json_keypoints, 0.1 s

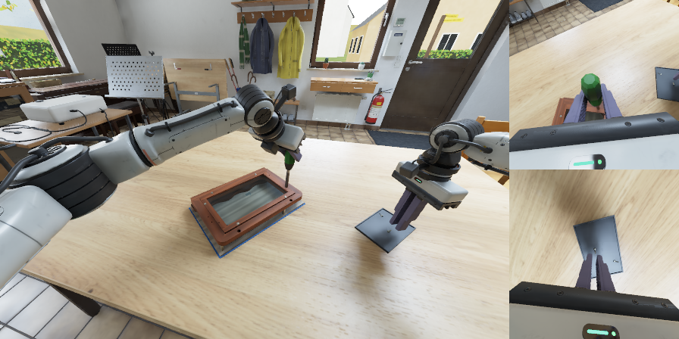R 499 -400 37, 0 0 -100, 99 15 0, 10. L 651 -116 169, 55 -45 -70, -64 -77 0, 30. Base. Camera 159 0 438, 84 0 -55, 0 -100 0
{"right": {"points": [498.6, -399.4, 157.1, 484.0, -401.8, 37.0, 513.9, -397.2, 37.1]}, "left": {"points": [585.0, -61.3, 253.4, 635.2, -135.0, 169.3, 667.0, -96.7, 169.5]}, "base": [0.0, 0.0, 0.000]}

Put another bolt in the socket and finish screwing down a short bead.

{"right": {"points": [499.6, -397.4, 154.1, 485.5, -401.9, 34.0, 514.4, -393.2, 34.1]}, "left": {"points": [585.0, -61.3, 253.4, 644.7, -123.6, 169.3, 657.5, -108.1, 169.4]}}
